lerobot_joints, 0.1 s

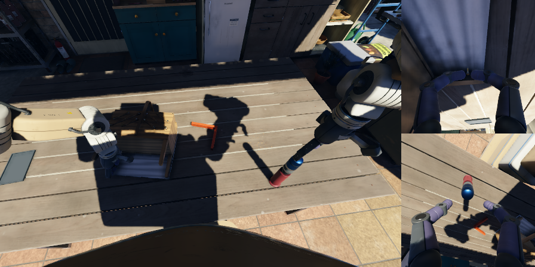R joints 118 48 -119 127 -71 8 46, 321 -304 260, 3 2 -100, -50 87 0, 61, tips 0 -39 146, 0 39 147. L joints 72 31 -116 76 -60 -18 131, 380 360 14, 3 23 -97, -99 12 -1, 9, tips 0 13 130, 0 -12 131. Torso joints 581. Base. Head 0 55. Camera 90 0 680, 57 0 -82, 0 -100 0
{"right_j1.pos": 117.7, "right_j2.pos": 48.1, "right_j3.pos": -119.3, "right_j4.pos": 127.4, "right_j5.pos": -71.4, "right_j6.pos": 7.8, "right_j7.pos": 46.4, "right_grip.pos": 49, "right_thumb_x.pos": 0.0, "right_thumb_y.pos": -39.4, "right_thumb_z.pos": 146.0, "right_index_x.pos": 0.0, "right_index_y.pos": 38.6, "right_index_z.pos": 146.8, "left_j1.pos": 71.7, "left_j2.pos": 31.2, "left_j3.pos": -116.0, "left_j4.pos": 76.1, "left_j5.pos": -60.0, "left_j6.pos": -17.8, "left_j7.pos": 131.1, "left_grip.pos": 7, "left_thumb_x.pos": 0.0, "left_thumb_y.pos": 13.0, "left_thumb_z.pos": 129.8, "left_index_x.pos": 0.0, "left_index_y.pos": -12.4, "left_index_z.pos": 130.7, "t1.pos": 581.5, "forward.pos": 0.0, "left.pos": 0.0, "turn_left.pos": 0.0, "pan.pos": 0.0, "tilt.pos": 55.0}

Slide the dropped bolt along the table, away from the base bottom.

{"right_j1.pos": 117.7, "right_j2.pos": 48.1, "right_j3.pos": -119.3, "right_j4.pos": 127.4, "right_j5.pos": -71.4, "right_j6.pos": 7.8, "right_j7.pos": 46.4, "right_grip.pos": 49, "right_thumb_x.pos": 0.0, "right_thumb_y.pos": -39.3, "right_thumb_z.pos": 146.0, "right_index_x.pos": 0.0, "right_index_y.pos": 39.0, "right_index_z.pos": 146.9, "left_j1.pos": 71.3, "left_j2.pos": 31.0, "left_j3.pos": -116.1, "left_j4.pos": 75.8, "left_j5.pos": -59.6, "left_j6.pos": -17.9, "left_j7.pos": 131.0, "left_grip.pos": 7, "left_thumb_x.pos": 0.0, "left_thumb_y.pos": 12.9, "left_thumb_z.pos": 129.7, "left_index_x.pos": 0.0, "left_index_y.pos": -12.6, "left_index_z.pos": 130.1, "t1.pos": 581.5, "forward.pos": 0.0, "left.pos": -0.1, "turn_left.pos": 0.0, "pan.pos": 0.0, "tilt.pos": 54.9}
